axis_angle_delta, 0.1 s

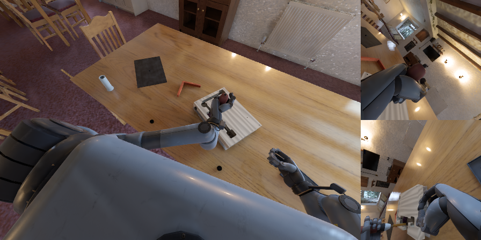R 360 -286 121, 35 94 1, 77 -29 -56, 0, tips 18 39 107, 24 50 109, 6 43 72, -13 41 64. L 506 -75 214, 73 -69 3, -69 -73 -3, 0, tips 38 -60 104, 24 -37 70, 6 -36 69, -12 -33 63. Base. Head 21 62. Camera 110 23 647, 44 17 -88, 36 -93 0

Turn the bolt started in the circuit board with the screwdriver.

right position: 0.0 0.0 0.0; thumb: 0.0 0.0 0.0; index: 0.0 0.0 0.0; middle: 0.0 0.0 -0.1; ring: 0.0 0.0 0.0
left position: -0.1 -0.2 0.6; rotation: 0.01 0.01 -1.00 0.5; thumb: -0.1 -0.3 -0.1; index: -0.1 -0.8 -1.3; middle: 0.2 -1.1 -0.9; ring: 0.1 -1.1 -1.1
base: 0.0 0.0 0.0
